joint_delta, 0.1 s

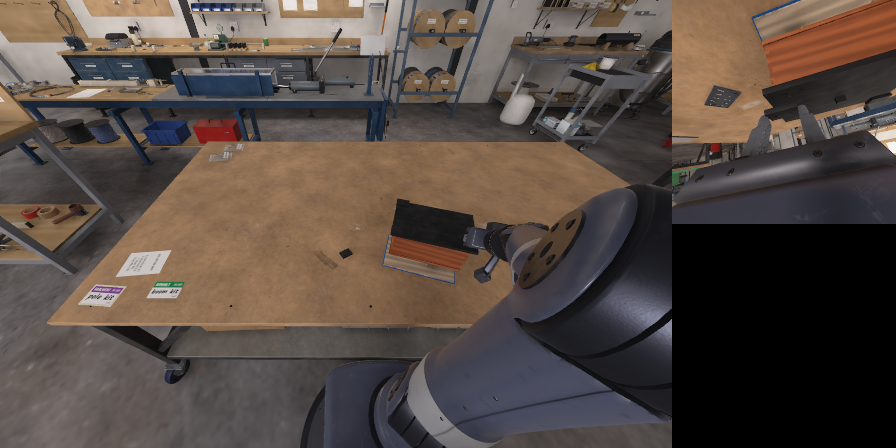R joints 41 8 114 46 23 -61, 424 -238 224, 66 -21 -72, 30 95 0, 41. Torso joints 430. Base. Head 0 45. Camera 21 153 698, 70 0 -71, 0 -100 0

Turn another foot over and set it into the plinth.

R501507504519492478490 B500500500
